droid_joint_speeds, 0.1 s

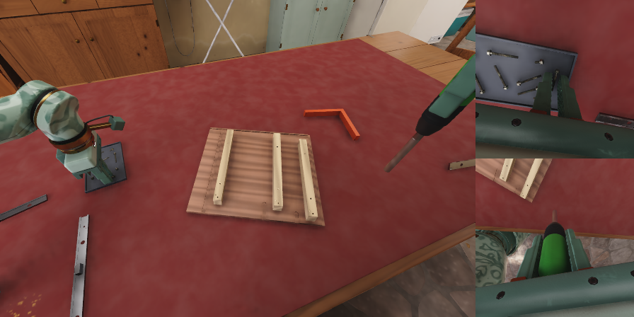R joints 136 66 -80 119 -123 152 -31, 399 -300 1056, 0 0 -100, 50 -87 0, 30. L joints 102 51 -96 96 -123 97 -57, 559 280 775, 0 0 -100, -96 -28 0, 10. Torso joints 176. Base. Head -8 50. Camera 219 -10 1203, 64 -9 -77, -13 -99 0

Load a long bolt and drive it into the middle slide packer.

[0.00, 0.00, 0.00, 0.00, 0.00, 0.00, 0.00, 0.82, 0.00, 0.00, 0.00, 0.00, 0.00, 0.00, 0.00, 1.00, 0.000, 0.000, 0.000, 0.00, 0.00, 0.00]
